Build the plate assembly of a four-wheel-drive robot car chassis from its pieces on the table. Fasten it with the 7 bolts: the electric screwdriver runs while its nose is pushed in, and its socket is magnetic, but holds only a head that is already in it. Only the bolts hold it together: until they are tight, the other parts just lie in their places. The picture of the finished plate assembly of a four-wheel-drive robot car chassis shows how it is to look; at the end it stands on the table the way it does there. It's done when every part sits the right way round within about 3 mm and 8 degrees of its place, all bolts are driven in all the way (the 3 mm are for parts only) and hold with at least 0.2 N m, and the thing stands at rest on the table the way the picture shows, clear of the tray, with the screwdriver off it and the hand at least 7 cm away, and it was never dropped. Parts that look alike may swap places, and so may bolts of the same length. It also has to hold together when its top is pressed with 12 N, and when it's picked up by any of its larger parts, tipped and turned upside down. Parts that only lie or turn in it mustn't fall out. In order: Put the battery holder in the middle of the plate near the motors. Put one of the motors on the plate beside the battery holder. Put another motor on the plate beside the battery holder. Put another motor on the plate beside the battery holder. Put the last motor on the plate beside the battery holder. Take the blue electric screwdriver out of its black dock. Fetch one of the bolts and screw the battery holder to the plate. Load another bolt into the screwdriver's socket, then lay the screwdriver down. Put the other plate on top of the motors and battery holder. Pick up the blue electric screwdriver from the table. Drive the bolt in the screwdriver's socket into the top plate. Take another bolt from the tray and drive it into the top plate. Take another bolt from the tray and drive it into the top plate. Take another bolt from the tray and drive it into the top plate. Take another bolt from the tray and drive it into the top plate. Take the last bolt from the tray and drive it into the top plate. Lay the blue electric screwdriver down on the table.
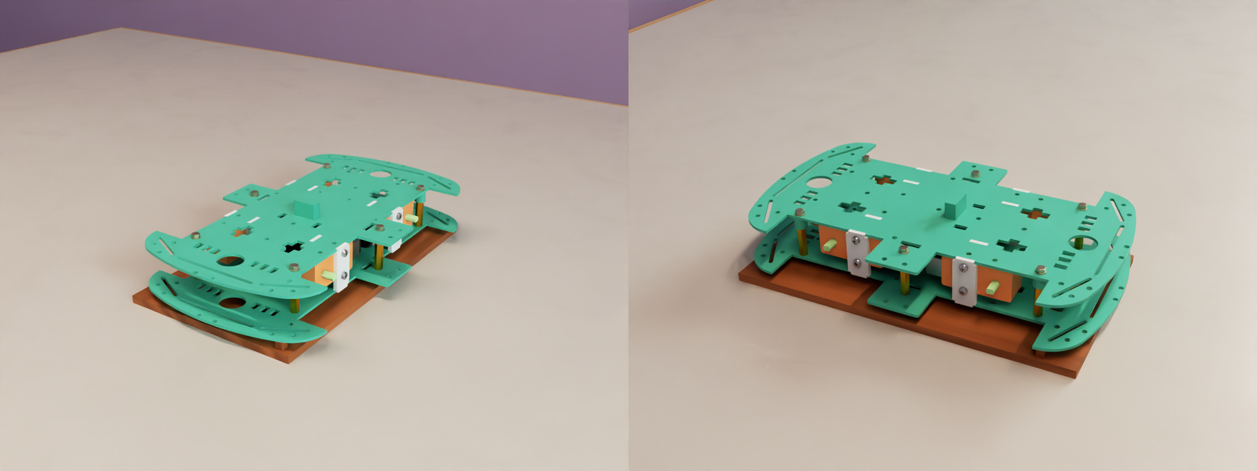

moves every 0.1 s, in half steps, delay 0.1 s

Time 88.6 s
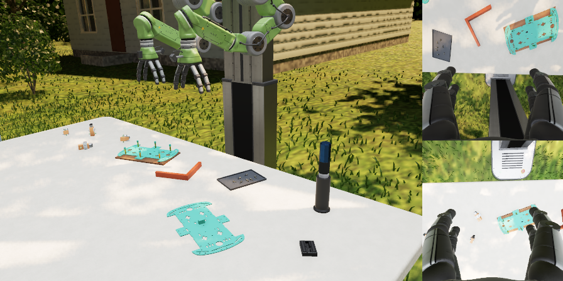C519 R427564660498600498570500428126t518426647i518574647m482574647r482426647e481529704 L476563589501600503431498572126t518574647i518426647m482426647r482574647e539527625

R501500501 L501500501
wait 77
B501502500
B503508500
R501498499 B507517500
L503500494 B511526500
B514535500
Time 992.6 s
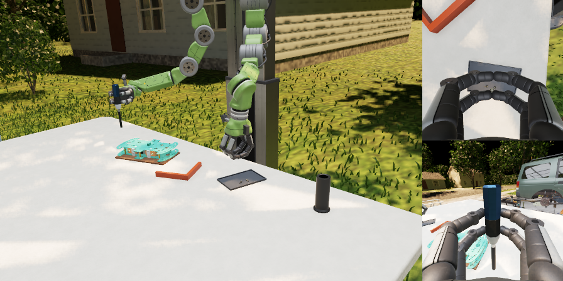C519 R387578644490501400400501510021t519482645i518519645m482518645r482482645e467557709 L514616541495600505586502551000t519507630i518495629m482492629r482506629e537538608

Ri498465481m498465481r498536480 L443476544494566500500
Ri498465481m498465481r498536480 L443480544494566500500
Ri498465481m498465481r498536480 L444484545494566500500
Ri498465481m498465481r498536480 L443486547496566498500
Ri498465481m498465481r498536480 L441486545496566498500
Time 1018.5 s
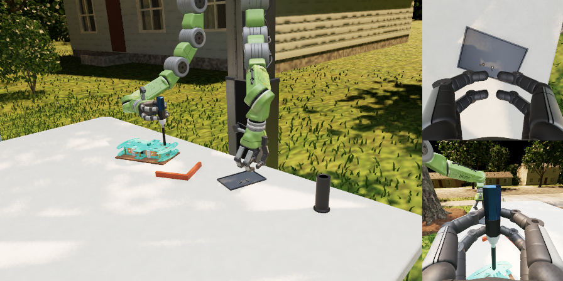C519 R444583589565501424424501435021t519482645i518518645m482518645r482482644e454554687 L527623527493599510571498570013t518514631i518485631m482486631r482514631e540536592

Ri499465481m499465481r499536480
Ri499465481m499465481r499536480
Ri499465481m499465481r499536480
Ri499465481m499465481r499536480
Ri499465481m499465481r499536480
R490496504500508500500i499465481m499465481r499536480
R473492506500518500500i499465481m499465481r499536480
R450486508500534500500i499465481m499465481r499536480
R426480508500550500500i499465481m499465481r499536480
R415482510499560501500i499465481m499465481r499536480
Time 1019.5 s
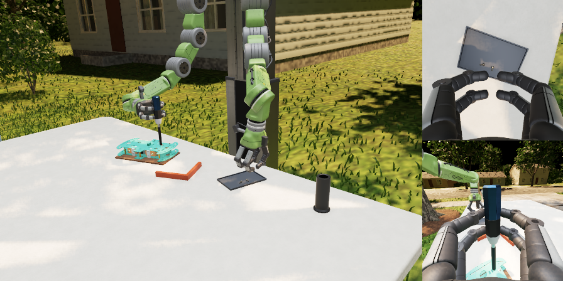C519 R438582589555501417417501445021t519482645i518519645m482518645r482482644e456555691 L527623527493599511571498570013t518514631i518485631m482486631r482514631e540536592

R412484510499562501500i499465481m499465481r499536480
R432496508500550500500i499465481m499465481r499536480
R454508506499534499500i499465481m499465481r499536480
R477518502499520499500i499465481m499465481r499536480
R491520502i499465481m499465481r499536480
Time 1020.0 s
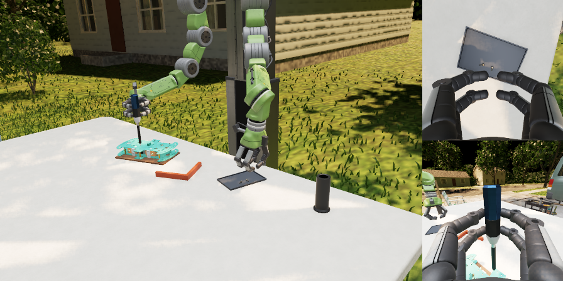C519 R419581590515502401401500485021t519482645i518519645m482518645r482482644e465558700 L527623527493599510571498570013t518514631i518485631m482486631r482514631e540536592

R499512501i499465481m499465481r499536479
Ri499465481m499465481r499536479
Ri499465481m499465481r499536480
Ri499465481m499465481r499536480
Ri499465481m499465481r499536480
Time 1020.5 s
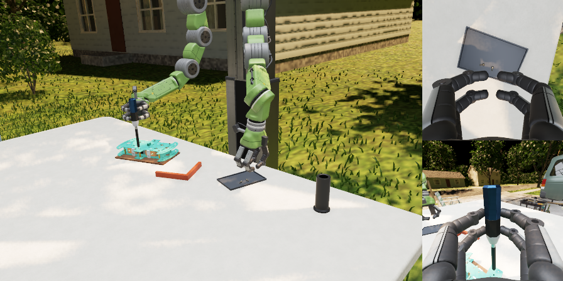C519 R417584590511501401401501489021t519482645i518518645m482518645r482482644e465558700 L527623527493599510571498570013t518514631i518485631m482486631r482514631e540536592

Ri499465481m499465481r499536479
Ri499465481m499465481r499536479
Ri499465481m499465481r499536480
Ri499465481m499465481r499536480
Ri499465481m499465481r499536480
Ri499465481m499465481r499536479
Ri499465481m499465481r499536479
Ri499465481m499465481r499536480
Ri499465481m499465481r499536480
Ri499465481m499465481r499536480
Ri499465481m499465481r499536479
Ri499465481m499465481r499536479
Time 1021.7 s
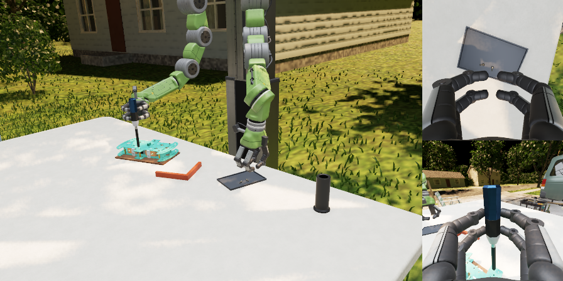C519 R417584590511501401401501489021t519482645i518518645m482518645r482482644e465558700 L527623527493599510571498570013t518514631i518485631m482486631r482514630e540536592

Ri499465481m499465481r499536480
Ri499465481m499465481r499536480
Ri499465480m499465480r499536479
Ri499465480m499465480r499536479
Ri499465481m499465481r499536479
Ri499465481m499465481r499536479
Ri499465481m499465481r499536480
Ri499465480m499465480r499536479
Ri499465480m499465480r499536479
Ri499465481m499465481r499536479
Ri499465481m499465481r499536479
Ri499465480m499465480r499536479
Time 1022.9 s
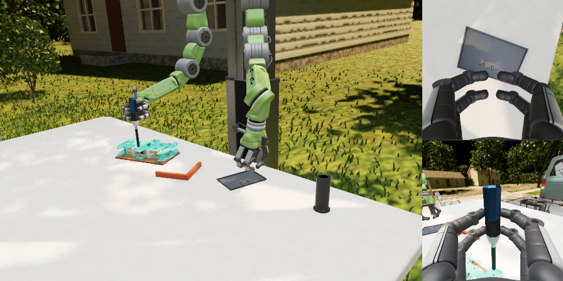C519 R417584590511501401401501489021t519482645i518519645m482518645r482482644e465558700 L527623527493599510571498570013t518514631i518485631m482486631r482514631e540536592

Ri499465480m499465480r499536479
Rm499465480r499536479
Ri499465481m499465481r499536479
Ri499465481m499465481r499536479
Rm499465480r499536479
Ri499465480m499465480r499536479
Ri499465480m499465480r499536479
Rm499465480r499536479
Rm499465480r499536479
Rm499465480r499536479
Rm499465480r499536479
Rm499465480r499536479
Rm499465480r499536479
Rm499465480r499536479
Rm499465480r499536479
Rm499465480r499536479
Rm499465480r499536479
Rm499465480r499536479
Rm499465480r499536479
Rm499465480r499536479
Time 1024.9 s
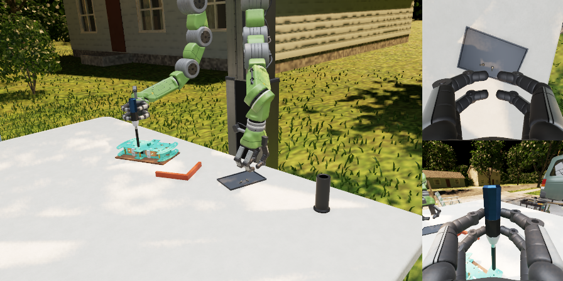C519 R417584590511501401401501489021t519482645i518518645m482518645r482482644e465558700 L527623527493599510571498570013t518514631i518485631m482486631r482514631e540536592

R501500504m499465480r499536479
R502504509499500501500m499465480r499536479
R502506514m499465480r499536479
R502506511m499465480r499536479
Rr499536479
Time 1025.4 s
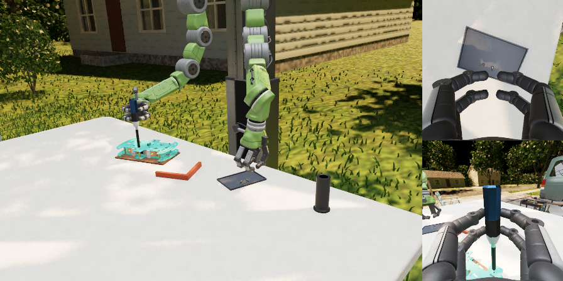C519 R418585591511501401401500489021t519482645i518518645m482518645r482482644e466559700 L527623527493599510571498570013t518514631i518485631m482486631r482514631e540536592

R500502503r499536479
Rr499536479
R500502503r499536479
Rr499536479
R501504504r499536479
R501506504r499536479
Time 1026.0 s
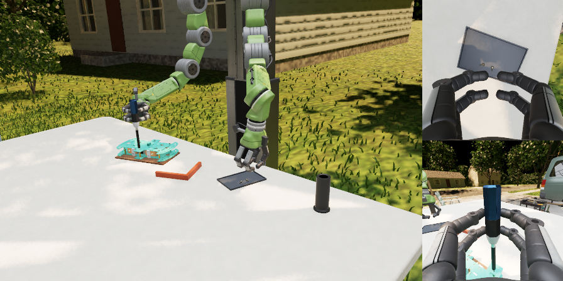C519 R418586591511501401401500489021t519482645i518519645m482518645r482482644e465559700 L527623527493599510571498570013t518514631i518485631m482486631r482514631e540536592

Rr499536479
Rr499536479
Rr499536479
Rr499536479
Rr499536479
Rr499536479
Rr499536479
Rr499536479
Rr499536479
Rr499536479
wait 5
R501500501
R501496501
R503496503
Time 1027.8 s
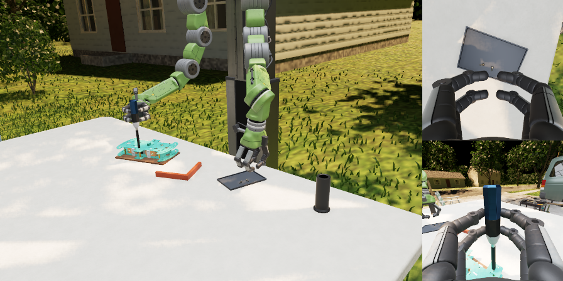C519 R418586591511501401401500489021t519482645i518519645m482518645r482482644e465559700 L527623527493599510571498570013t518514631i518485631m482486631r482514631e540536592

R501494504
hold
R498494504
hold
hold
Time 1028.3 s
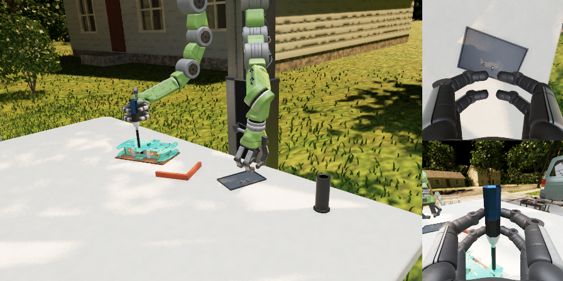C519 R418585591511501401401500489021t519482645i518518645m482518645r482482644e466559701 L527623527493599510571498570013t518514631i518485631m482486631r482514631e540536592

R500498503
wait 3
R501500504
hold
hold
R501500501
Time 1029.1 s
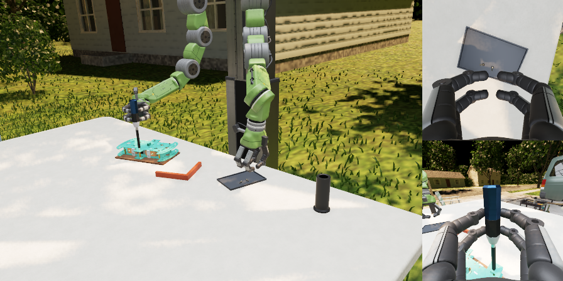C519 R418586592511501401401500489021t519482645i518518645m482518645r482482644e466559701 L527623527493599510571498570013t518514631i518485631m482486631r482514631e540536592

R501502501
R500504503
R500506503
hold
hold
hold
hold
Rm500465481
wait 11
R501498504
